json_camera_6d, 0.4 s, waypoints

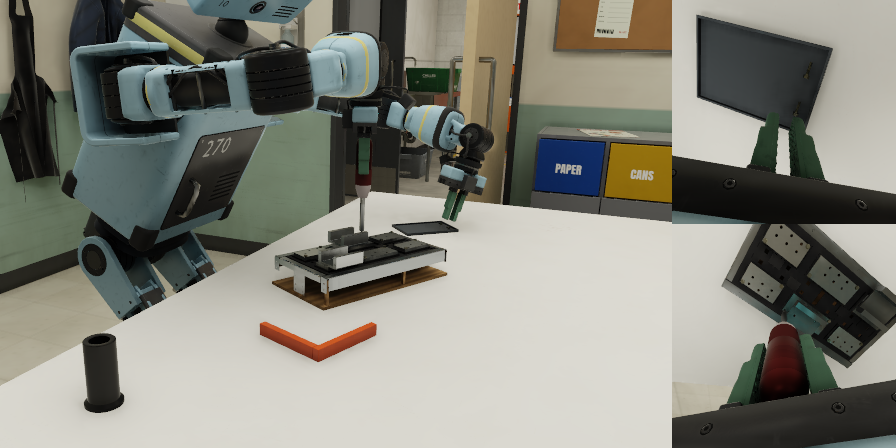R 56 -116 1251, -2 97 26, -6 25 -97, 33. L 297 -22 1611, -30 94 15, 90 22 38, 12. Base. Camera 422, 2 -97 -25
{"right": {"position": [0.056, -0.116, 1.251], "rotation": [0.998, 0.032, -0.055, -0.062, 0.255, -0.965], "gripper": 0.033}, "left": {"position": [0.297, -0.022, 1.611], "rotation": [-0.326, -0.249, 0.912, 0.896, 0.225, 0.382], "gripper": 0.012}, "base": [0.000, 0.000, 0.000]}

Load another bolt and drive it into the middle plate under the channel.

{"right": {"position": [0.056, -0.116, 1.252], "rotation": [0.998, 0.032, -0.055, -0.061, 0.256, -0.965], "gripper": 0.000}, "left": {"position": [0.297, -0.020, 1.613], "rotation": [-0.325, -0.245, 0.913, 0.898, 0.222, 0.380], "gripper": 0.012}, "base": [0.000, 0.000, 0.000]}
